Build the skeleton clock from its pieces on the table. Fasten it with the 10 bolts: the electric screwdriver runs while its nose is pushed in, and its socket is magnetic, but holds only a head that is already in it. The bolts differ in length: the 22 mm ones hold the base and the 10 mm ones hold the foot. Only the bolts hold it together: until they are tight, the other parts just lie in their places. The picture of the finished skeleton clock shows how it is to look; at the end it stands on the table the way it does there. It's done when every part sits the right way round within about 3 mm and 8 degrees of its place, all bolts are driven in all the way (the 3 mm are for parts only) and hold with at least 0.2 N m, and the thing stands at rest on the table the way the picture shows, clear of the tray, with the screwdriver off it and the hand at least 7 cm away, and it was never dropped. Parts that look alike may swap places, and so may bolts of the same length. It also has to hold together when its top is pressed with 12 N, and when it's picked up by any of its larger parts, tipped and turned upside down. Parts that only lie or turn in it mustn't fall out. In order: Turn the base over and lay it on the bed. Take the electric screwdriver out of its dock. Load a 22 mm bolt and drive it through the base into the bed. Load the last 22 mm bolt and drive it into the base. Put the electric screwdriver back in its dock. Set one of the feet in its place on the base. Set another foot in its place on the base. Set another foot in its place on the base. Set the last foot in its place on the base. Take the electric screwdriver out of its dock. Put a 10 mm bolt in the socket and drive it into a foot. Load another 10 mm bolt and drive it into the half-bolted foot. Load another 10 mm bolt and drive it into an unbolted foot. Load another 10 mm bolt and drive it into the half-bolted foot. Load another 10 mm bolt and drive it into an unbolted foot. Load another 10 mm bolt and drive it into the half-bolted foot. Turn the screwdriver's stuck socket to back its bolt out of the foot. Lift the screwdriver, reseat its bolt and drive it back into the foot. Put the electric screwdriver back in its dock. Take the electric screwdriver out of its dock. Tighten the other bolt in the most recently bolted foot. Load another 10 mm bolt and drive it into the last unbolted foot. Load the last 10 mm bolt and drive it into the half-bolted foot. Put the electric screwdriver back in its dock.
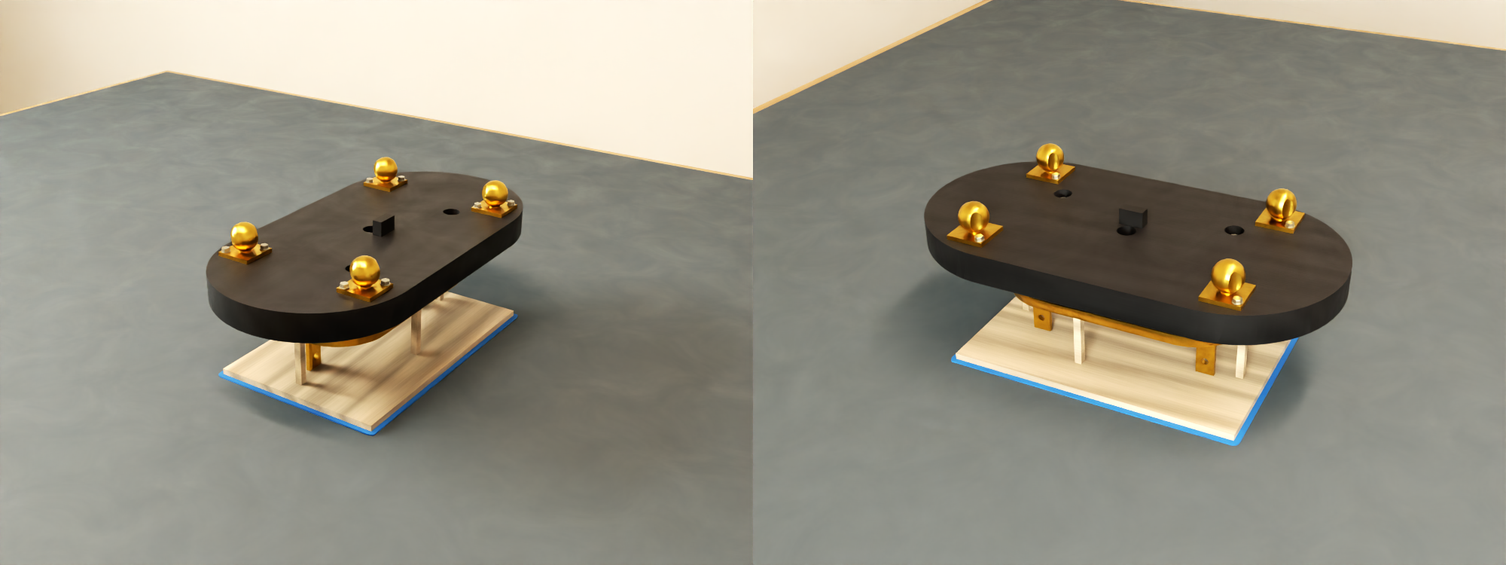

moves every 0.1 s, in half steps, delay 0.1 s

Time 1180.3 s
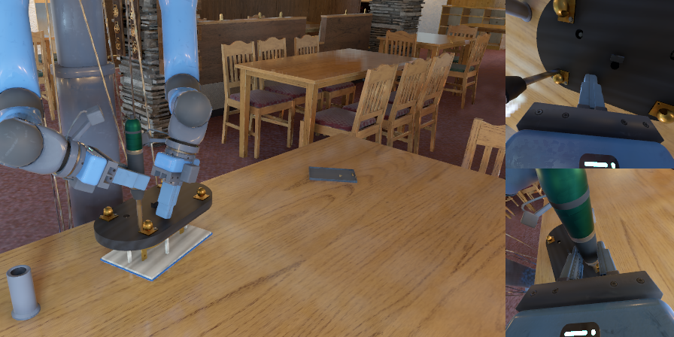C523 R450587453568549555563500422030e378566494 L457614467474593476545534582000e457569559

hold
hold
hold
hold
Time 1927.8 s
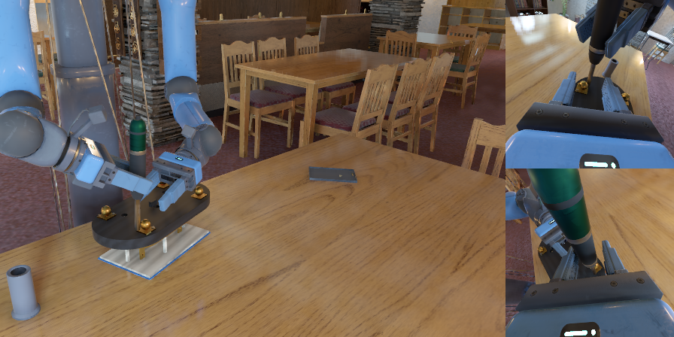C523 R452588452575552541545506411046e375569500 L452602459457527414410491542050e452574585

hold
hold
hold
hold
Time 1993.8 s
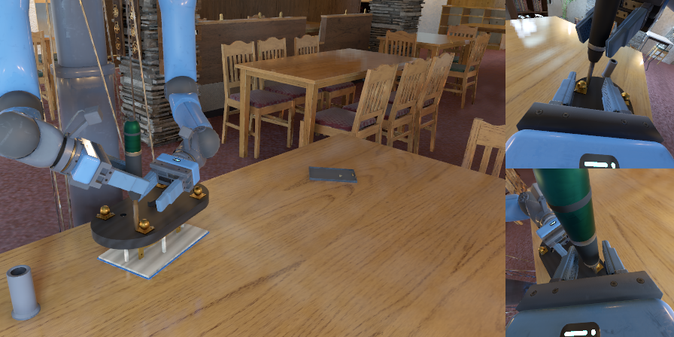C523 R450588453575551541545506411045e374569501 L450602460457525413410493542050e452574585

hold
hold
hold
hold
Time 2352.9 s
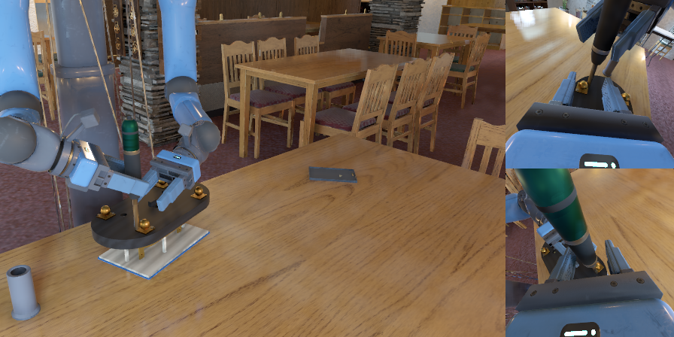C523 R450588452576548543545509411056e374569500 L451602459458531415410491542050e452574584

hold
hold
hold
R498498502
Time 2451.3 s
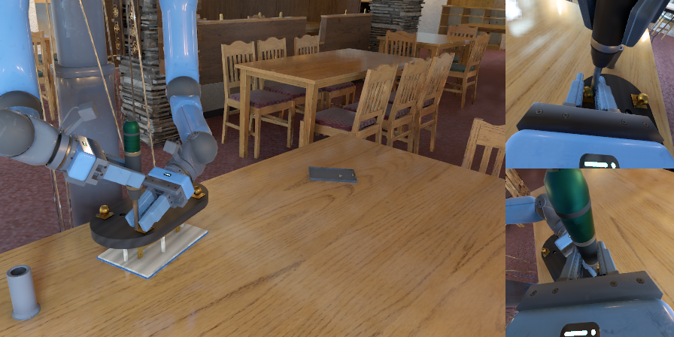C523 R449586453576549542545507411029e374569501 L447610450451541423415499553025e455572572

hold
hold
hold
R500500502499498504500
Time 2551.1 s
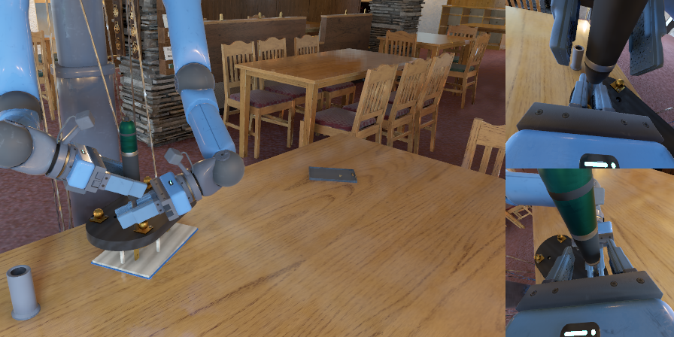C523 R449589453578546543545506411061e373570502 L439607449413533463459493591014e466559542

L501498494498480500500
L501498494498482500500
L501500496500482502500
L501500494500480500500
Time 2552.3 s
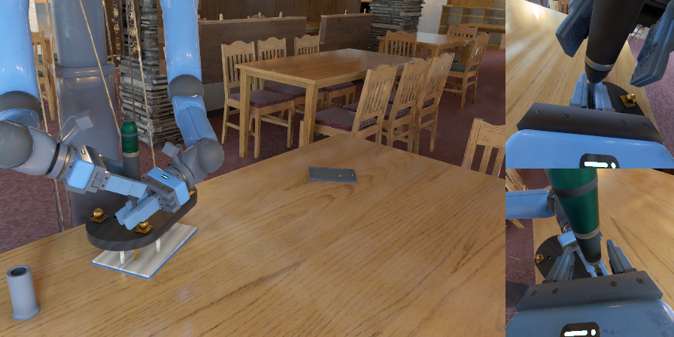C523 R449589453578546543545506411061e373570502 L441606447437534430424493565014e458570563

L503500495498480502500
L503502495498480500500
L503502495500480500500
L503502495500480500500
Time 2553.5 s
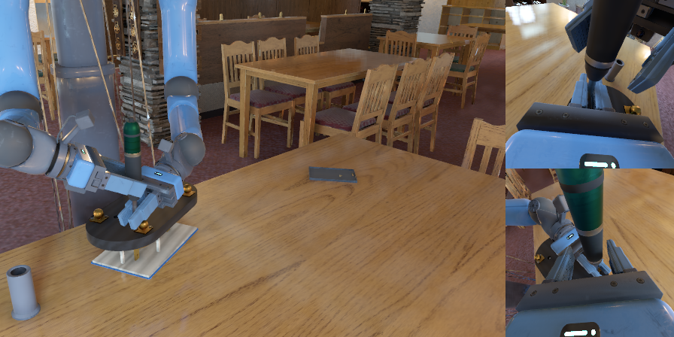C523 R449589453578546542545505411061e373570502 L443606446458534416409492542014e454572572

L499502494498498500514
R500500500500500502500 L499502496498500500509
hold
R502500498498500502500
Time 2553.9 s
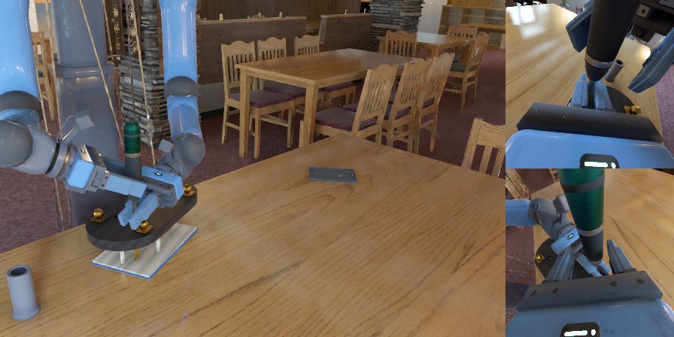C523 R449589453578546542545506411061e373570502 L443606446458533415409492542014e454572572

R502502498498500502500 L497502496500504500500
R502500502498500502500 L494500501500516500500
L491498505498526500500
L491498505498532502500
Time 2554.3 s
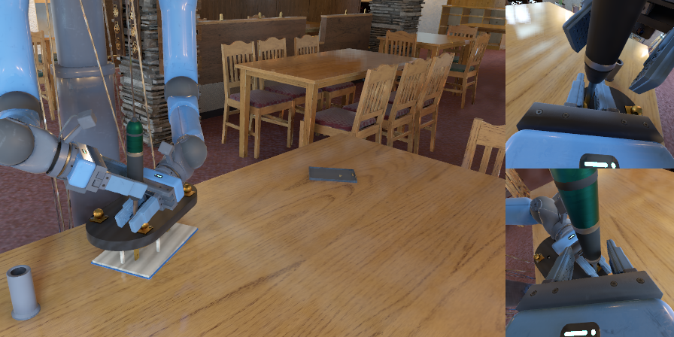C523 R449589453577548542545506411061e373570502 L443607445454533418412492547023e455572570

R500500500500500502500 L493500505500532502500
L495498505498532502500
R500500500 L493498507498532502500
L495498507500532502500
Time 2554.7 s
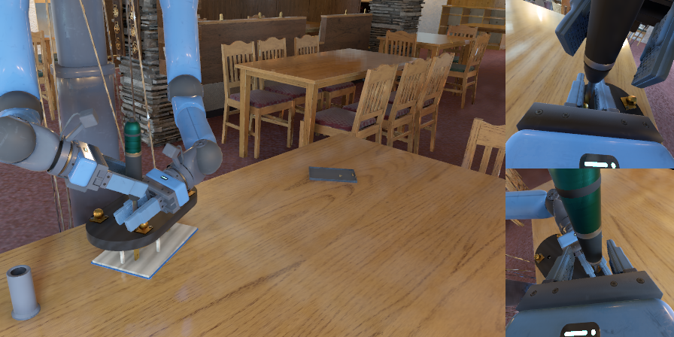C523 R449589453576549542545506411061e373570502 L441607446435531431426492566023e458570562

L495498507500532502500
L495498507498532502500
L495498509498532502500
L495498509500532500500
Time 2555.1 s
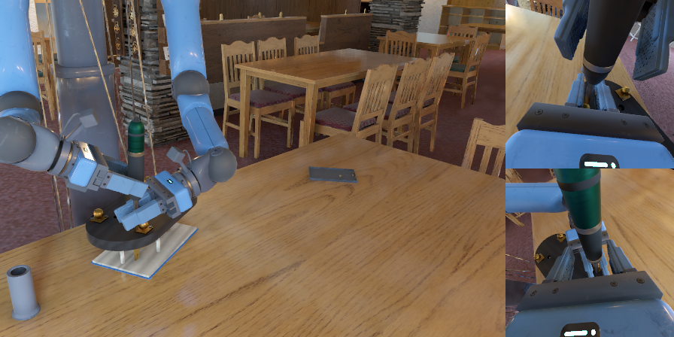C523 R449589453576549542545506411061e373570502 L440606448420529448444492582023e463564550

L497498507500528500500
L499498504500516500500
hold
hold
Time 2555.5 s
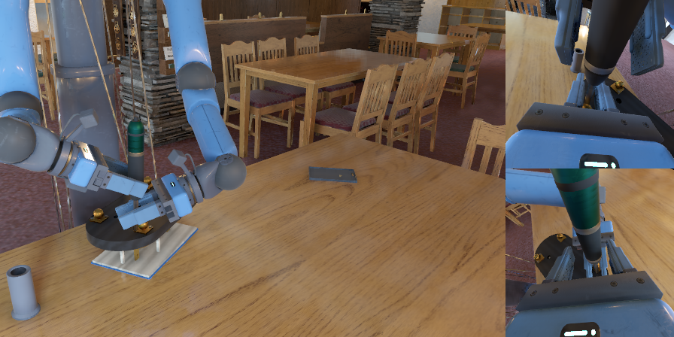C523 R449589453576549542545506411061e373570502 L439606449411528464460492591023e468557540

hold
hold
hold
hold
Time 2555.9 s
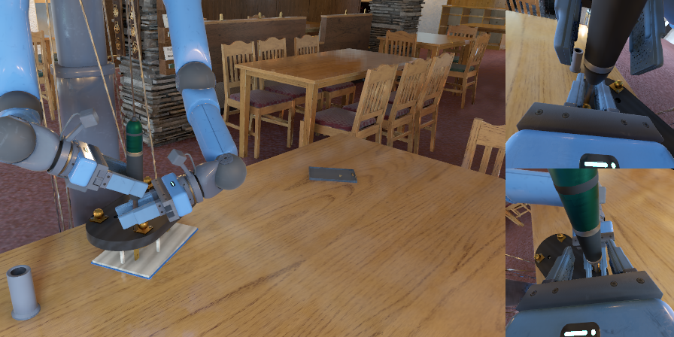C523 R449589453576549542545506411061e373570502 L439606449411529464460492591023e468557540

hold
hold
hold
hold
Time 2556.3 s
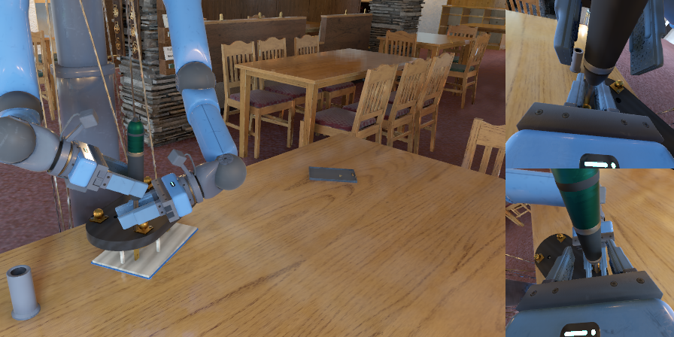C523 R449589453576549542545506411061e373570502 L439606449411529464460492591023e468557540

hold
hold
hold
hold
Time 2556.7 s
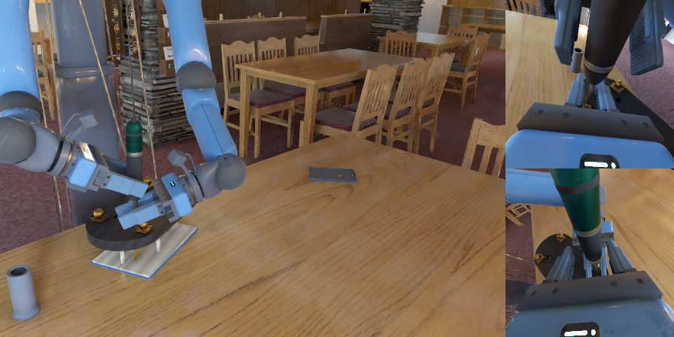C523 R449589453576549542545506411061e373570502 L439606449411529464460492591023e468557540

hold
hold
hold
hold
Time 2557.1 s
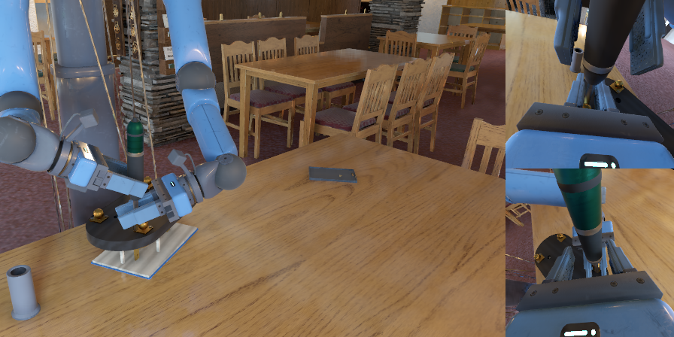C523 R449589453576549542545506411061e373570502 L439606449411529464460492591023e468557540

hold
hold
hold
hold
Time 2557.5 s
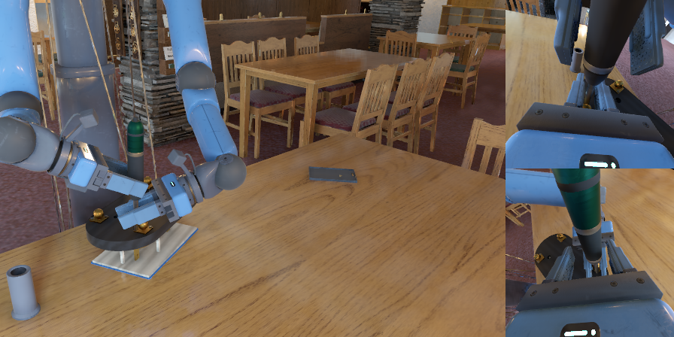C523 R449589453576549542545506411061e373570502 L439606449411529464460492591023e468557540

hold
hold
hold
hold
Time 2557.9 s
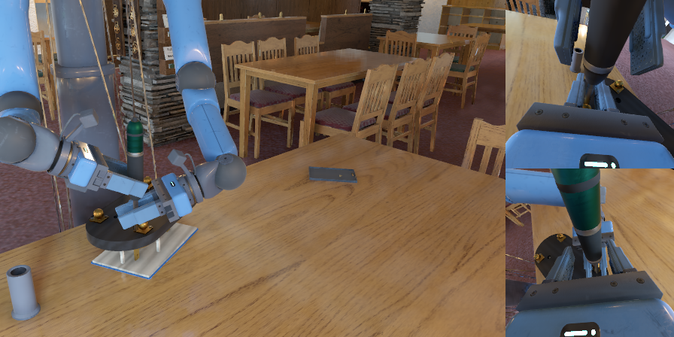C523 R449589453576549542545506411061e373570502 L439606449411529464460492591023e468557540

hold
hold
hold
hold
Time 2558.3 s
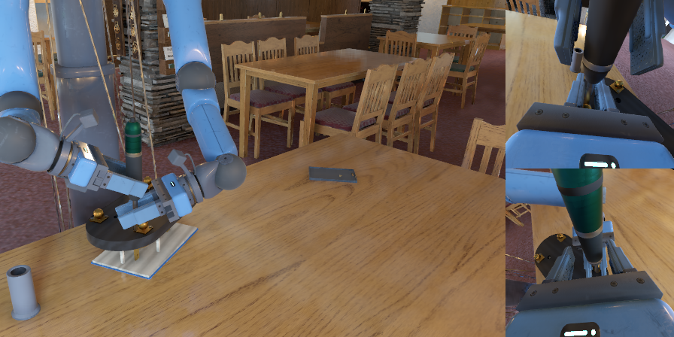C523 R449589453576549542545506411061e373570502 L439606449411529464460492591023e468557540

hold
hold
hold
hold
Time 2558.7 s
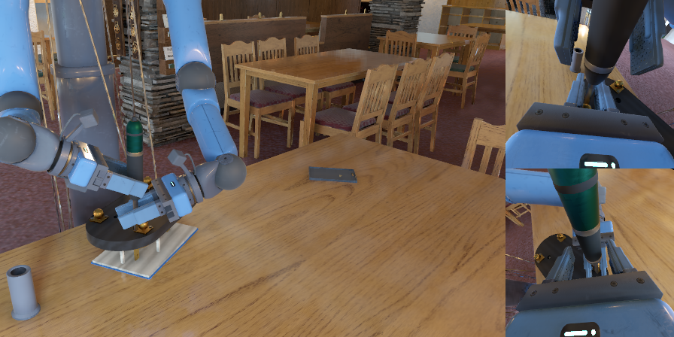C523 R449589453576549542545506411061e373570502 L439606449411529464460492591023e468557540

hold
hold
hold
hold
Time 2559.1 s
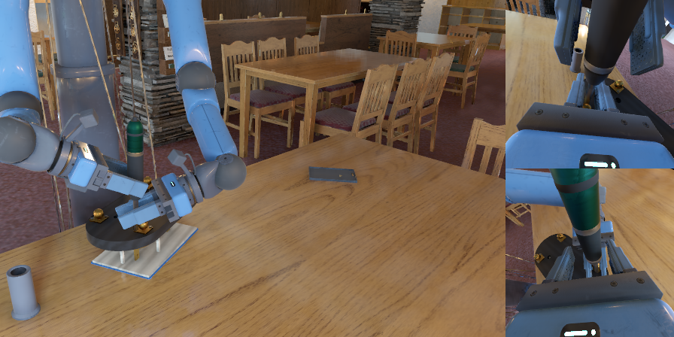C523 R449589453576549542545506411061e373570502 L439606449411529464460492591023e468557540

hold
hold
hold
hold
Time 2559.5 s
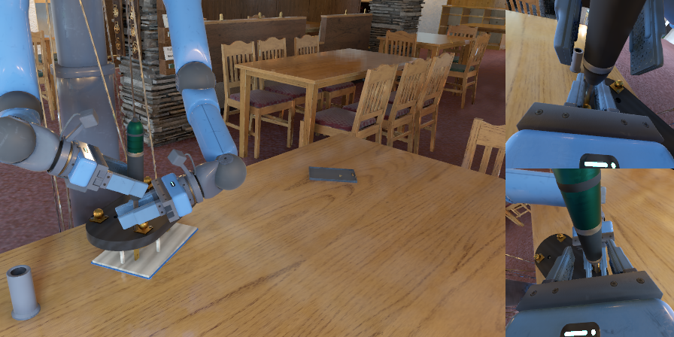C523 R449589453576549542545506411061e373570502 L439606449411529464460492591023e468557540

L500500500500500502500
L500498498499500504477
hold
L500500500
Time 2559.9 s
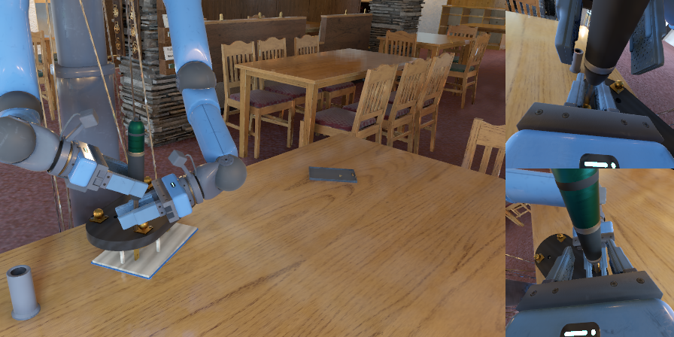C523 R449589453576549542545506411061e373570502 L439606449411527464460492591023e468557539

hold
hold
hold
hold
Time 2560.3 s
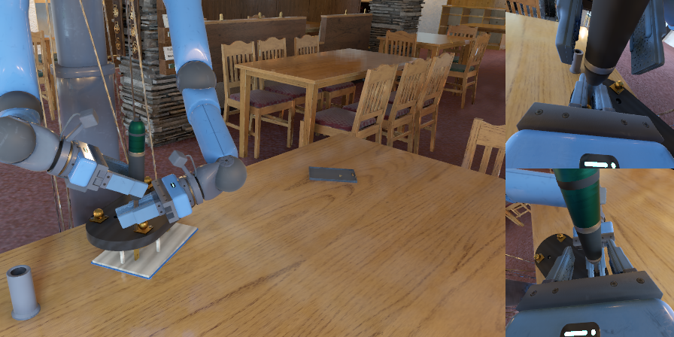C523 R449589453576549542545506411061e373570502 L439606449411527464460492591014e468557539

hold
L500500500500498500500
L502500498500490500500
L503500495500484500500
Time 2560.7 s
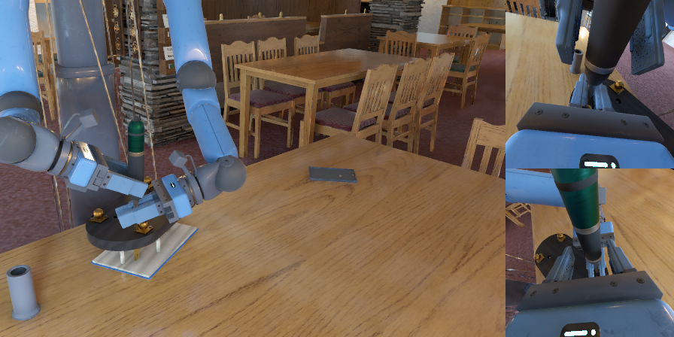C523 R449589453576549542545506411061e373570502 L439606449411527463460492591014e468557539

L504500497500482500500
L504500497500482500500
L503500495502480500500
L505500495502480500500
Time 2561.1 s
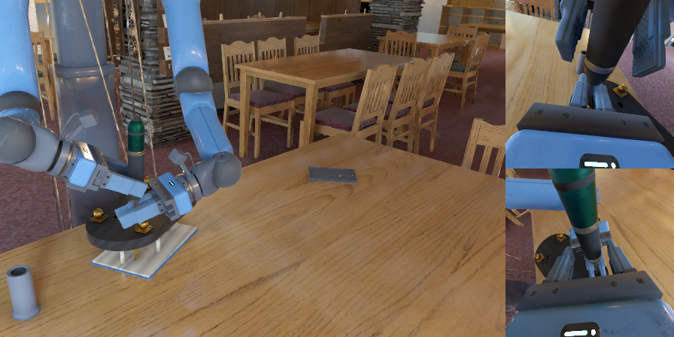C523 R449589453576549542545506411061e373570502 L439606448416527452449492585014e465562547

L504500497500480500500
L504500497500480500500
L504500497500482500500
L505500495500480500500
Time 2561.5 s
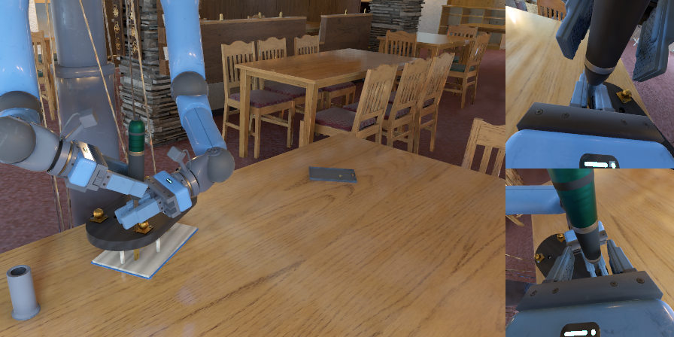C523 R449589453576549542545506411061e373570502 L440606447424527440436491577014e462567555

L506500497500480500500
L506502497500480498500
L508502497500480498500
L508500499500480500500
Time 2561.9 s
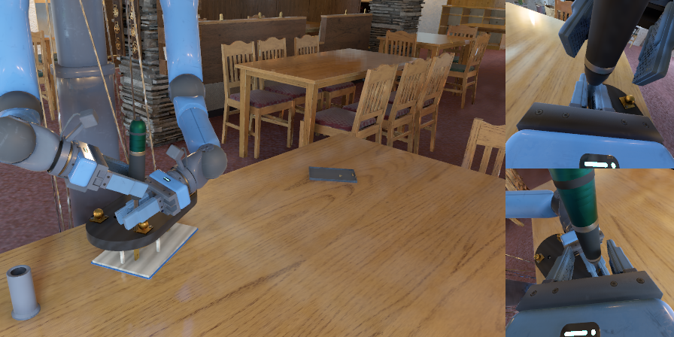C523 R449589453576549542545506411061e373570502 L441606446434527430426491567014e459569561

L508500499500480500500
L508502499502480498500
L506500499502480498500
L506500501500480498500
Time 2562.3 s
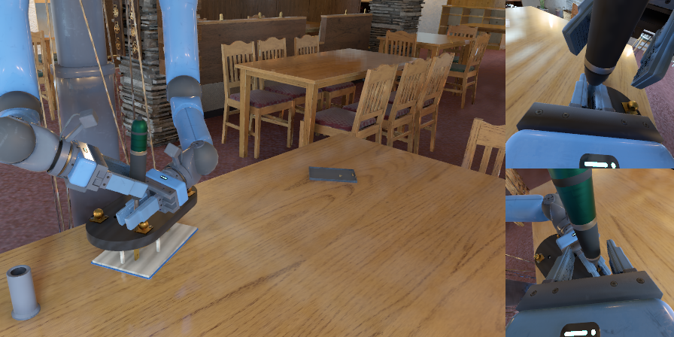C523 R449589453576549542545506411061e373570502 L442606446444527422417490555014e456571567

L506500499500480500500
L506500499500484500500
L504500501500490500500
L502500502
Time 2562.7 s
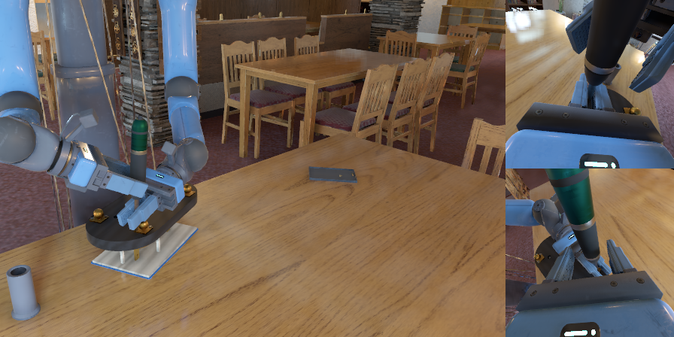C523 R449589453576549542545506411061e373570502 L443606445456528415410490543014e454572571

hold
hold
hold
hold
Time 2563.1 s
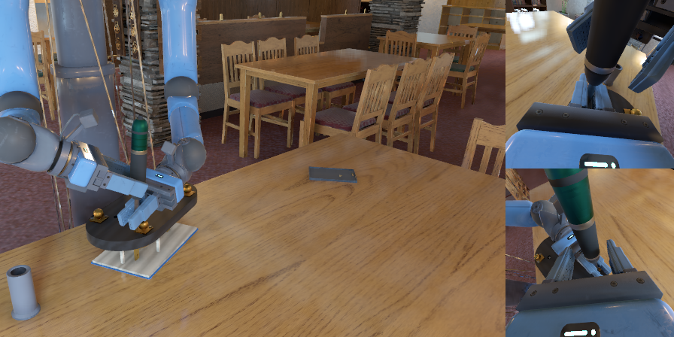C523 R449589453576549542545506411061e373570502 L443606445457527414410490542014e454572572

L500500502502502500514
R500500502498500500500 L500500502502502500509
R502500502
R502500502496500503500
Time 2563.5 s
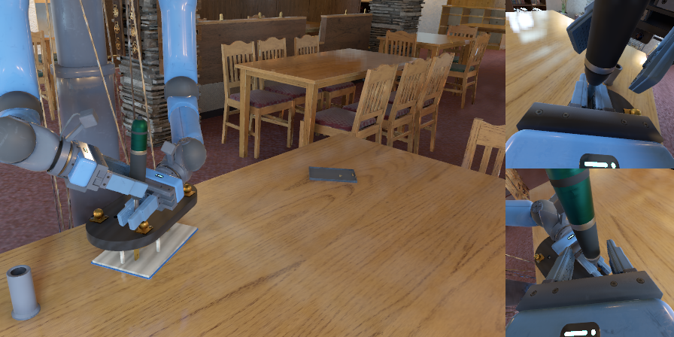C523 R449589453576549542545506411061e373570502 L443606445457528414410490542014e454572572

R502498502
R500498502496500503500 L498500502500510500500
R500500502496500503500 L494500503498522500500
R500500502 L492500503498530500500
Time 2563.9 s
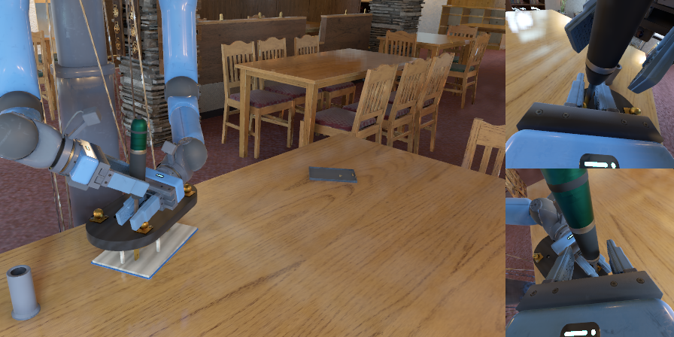C523 R449589454576551540545504411061e374570502 L443606445455528415411490544023e454572571

L493500505498532500500
L493498505498532500500
L493498505498532500500
L493498505496532501500
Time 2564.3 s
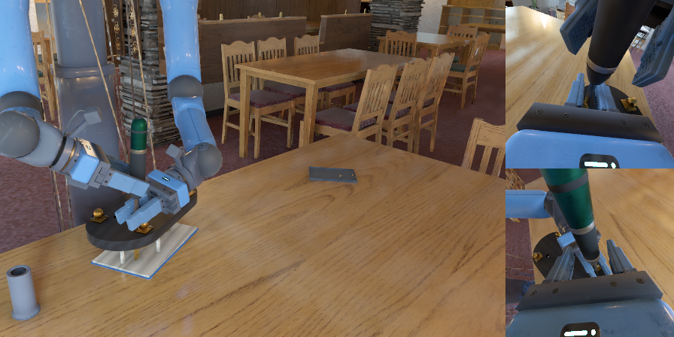C523 R449589454575552540545504411061e373570503 L442606446436526427424491564023e458570563

L493498507498532500500
L493498507498532500500
L493500507498532500500
L495500509498532500500
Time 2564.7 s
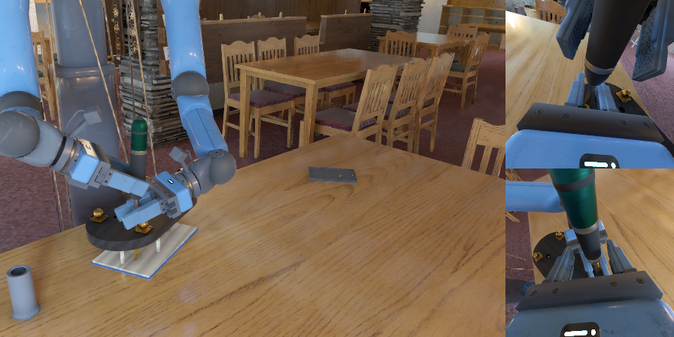C523 R449589454575552540545504411061e373570503 L440606448421524444441493580023e463565552

L495500509498532500500
L497498507498524500500
L498498502500510500500
L500500502
